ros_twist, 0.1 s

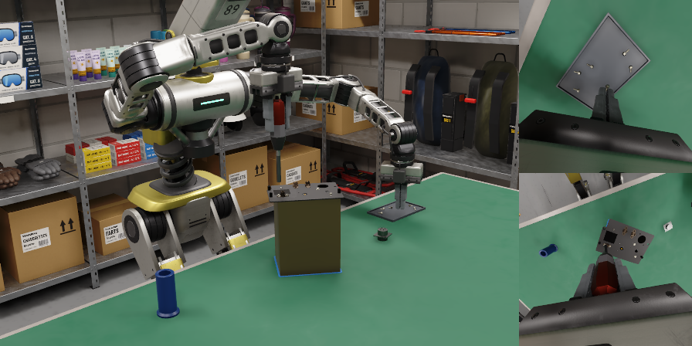R 407 -42 1113, 0 0 -100, 9 100 0, 33. L 395 437 793, 0 0 -100, 90 44 0, 2. Base. Camera 1397 -947 1420, -73 62 -30, 66 75 -4

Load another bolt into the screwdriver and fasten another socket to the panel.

right_twist: {linear: {x: -0.043, y: 0.115, z: 0.040}, angular: {x: 0.00, y: 0.00, z: 0.00}}
right_gripper: {position: 0.023}
left_twist: {linear: {x: -0.009, y: -0.052, z: 0.050}, angular: {x: -0.22, y: -0.05, z: -0.61}}
left_gripper: {position: 0.000}
cmd_vel: {linear: {x: 0.000, y: 0.000}, angular: {z: 0.00}}
